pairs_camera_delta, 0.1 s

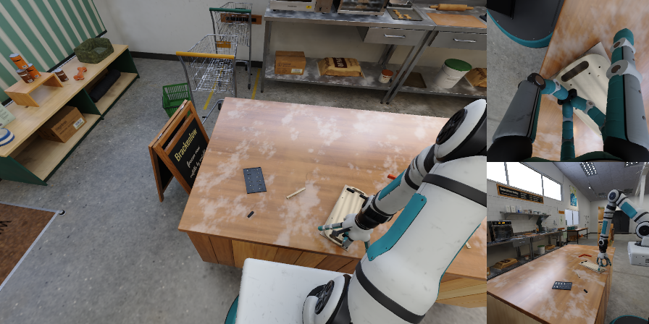R 416 302 856, 0 62 78, 60 -63 50, 9, tips 0 -13 133, 100 -32 140, 7 10 133, -8 10 133, -89 -29 145. Base. Camera 900, 0 -62 -78

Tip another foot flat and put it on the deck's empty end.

position x=+1 y=+11 z=+11 grip=-9 thumb thumb_x=+0 thumb_y=+4 thumb_z=-3 index index_x=+0 index_y=+0 index_z=+0 middle middle_x=+0 middle_y=-6 middle_z=-4 ring ring_x=+0 ring_y=-3 ring_z=-2 little little_x=+0 little_y=+0 little_z=+0 | base forward=+0 left=+0 turn_left=+0.0
